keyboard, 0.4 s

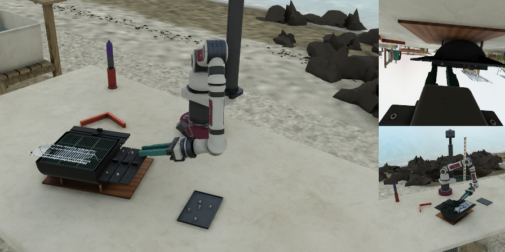R -135 745 1170, -94 25 24, -25 -1 -97, 19. Camera 839, 1 49 87, 100 -1 0

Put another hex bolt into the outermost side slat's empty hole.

> d32 r5 s32 k12 e13 l8
